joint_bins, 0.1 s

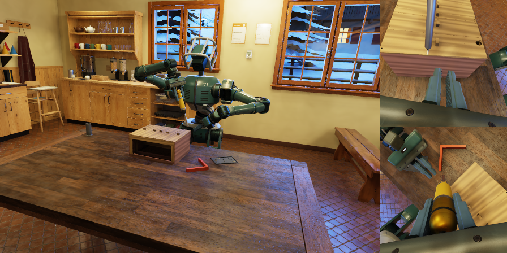R joints 110 24 -84 89 -67 83 15, 458 2 1139, 6 35 -93, 81 -56 -16, 31. L joints 77 53 -84 99 -50 61 -72, 443 107 963, -14 -78 -62, -98 20 -3, 9. Torso joints 377. Base. Camera 1799 502 1369, -92 -29 -27, -32 95 5

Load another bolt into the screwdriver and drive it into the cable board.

129 111 123 99 126 140 115 1 128 131 127 132 117 131 114 23 128 128 128 128
